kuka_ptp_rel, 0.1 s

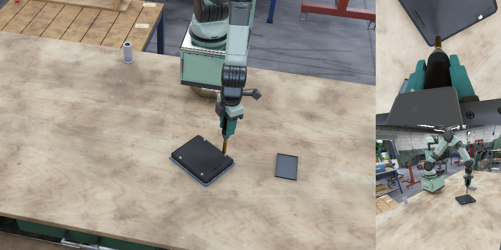R joints -27 37 -12 111 13 33 60, 428 110 173, 0 0 -100, -80 -61 0, 33. Camera 1547 169 1249, -71 -12 -69, -20 98 3

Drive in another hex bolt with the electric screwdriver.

PTP_REL {A1 0.02, A2 0.10, A3 0.03, A4 0.02, A5 0.03, A6 -0.12, A7 -0.02}
GRIP(0.3)
